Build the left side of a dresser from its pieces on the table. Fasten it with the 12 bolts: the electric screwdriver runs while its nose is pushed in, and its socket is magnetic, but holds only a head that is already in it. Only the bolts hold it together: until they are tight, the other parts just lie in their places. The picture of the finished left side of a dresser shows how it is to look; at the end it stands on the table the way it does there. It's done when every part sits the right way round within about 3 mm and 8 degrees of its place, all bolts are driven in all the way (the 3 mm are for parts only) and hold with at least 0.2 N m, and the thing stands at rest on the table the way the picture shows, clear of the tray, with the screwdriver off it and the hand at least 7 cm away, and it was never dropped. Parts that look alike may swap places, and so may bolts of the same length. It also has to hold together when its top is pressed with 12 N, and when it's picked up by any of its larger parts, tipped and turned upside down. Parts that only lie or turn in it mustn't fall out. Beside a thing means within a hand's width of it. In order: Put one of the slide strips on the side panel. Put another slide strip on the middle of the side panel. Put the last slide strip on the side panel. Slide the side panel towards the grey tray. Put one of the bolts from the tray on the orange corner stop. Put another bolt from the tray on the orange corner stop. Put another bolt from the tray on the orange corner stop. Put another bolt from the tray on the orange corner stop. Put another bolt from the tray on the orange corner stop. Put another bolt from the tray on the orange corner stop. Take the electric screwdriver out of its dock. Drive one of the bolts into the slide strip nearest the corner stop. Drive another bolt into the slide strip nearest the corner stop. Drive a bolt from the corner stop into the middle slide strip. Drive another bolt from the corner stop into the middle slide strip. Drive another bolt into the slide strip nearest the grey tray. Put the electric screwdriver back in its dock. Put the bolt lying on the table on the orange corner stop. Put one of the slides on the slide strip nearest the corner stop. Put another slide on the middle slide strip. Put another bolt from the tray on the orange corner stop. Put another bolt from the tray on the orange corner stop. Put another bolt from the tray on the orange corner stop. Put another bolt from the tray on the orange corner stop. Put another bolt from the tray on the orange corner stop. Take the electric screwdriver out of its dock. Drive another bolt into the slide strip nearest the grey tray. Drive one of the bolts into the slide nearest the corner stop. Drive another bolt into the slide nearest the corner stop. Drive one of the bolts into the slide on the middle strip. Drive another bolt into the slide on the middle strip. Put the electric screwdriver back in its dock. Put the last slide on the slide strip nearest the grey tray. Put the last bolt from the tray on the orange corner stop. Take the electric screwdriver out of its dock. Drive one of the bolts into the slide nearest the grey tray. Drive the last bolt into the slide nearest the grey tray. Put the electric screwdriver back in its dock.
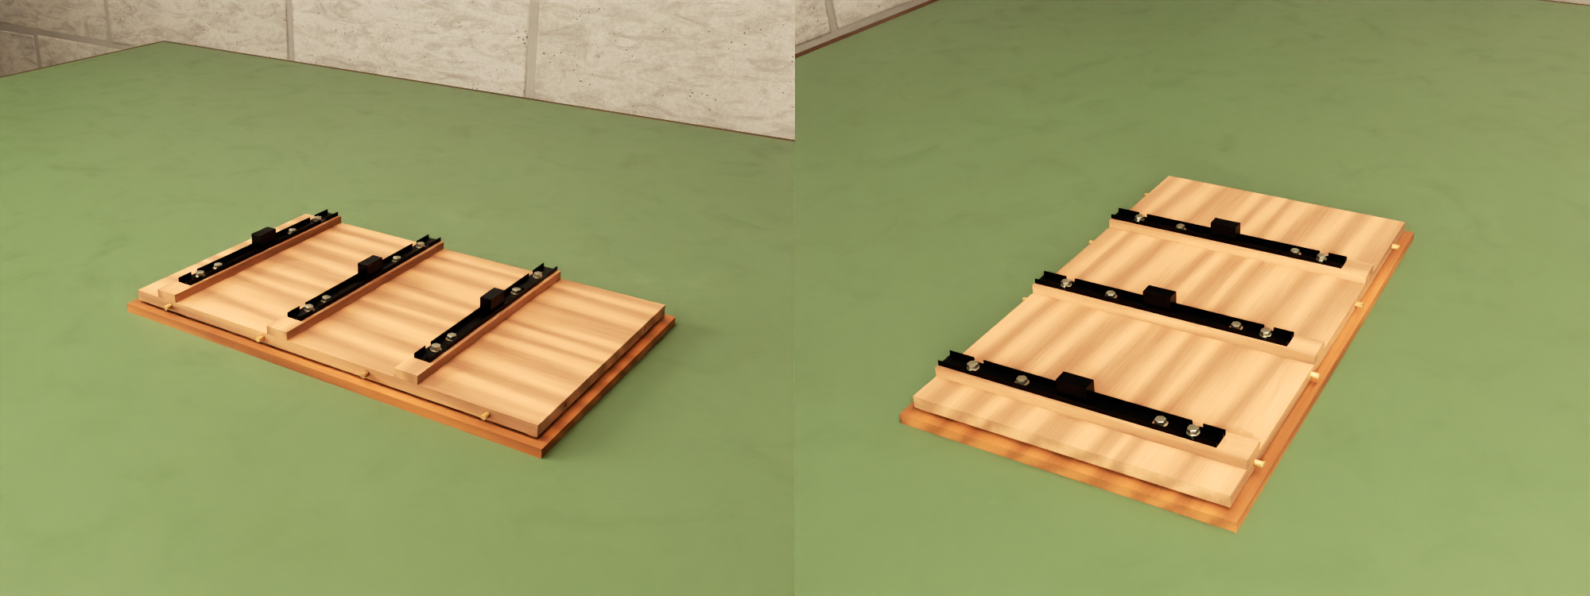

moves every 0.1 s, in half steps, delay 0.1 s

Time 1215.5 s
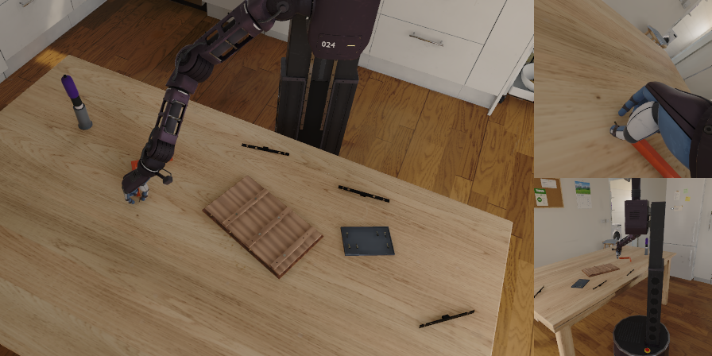C552 R420801457500600501409500458010t513523605i513555605m506537562r492534555l482533550e463720520

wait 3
R500500502
R496500504
R492498503
R490498503
R490498503
R492498503
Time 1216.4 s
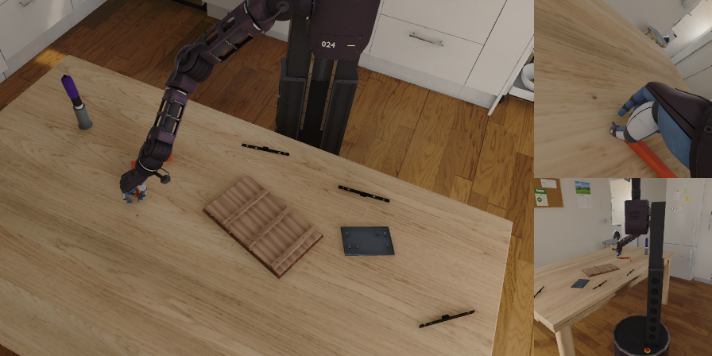C552 R418801458500600501409500458010t513523605i513555605m506537562r492534555l482533550e463719520

R492498501
R492498499
R492500499
R492500497
R494498500
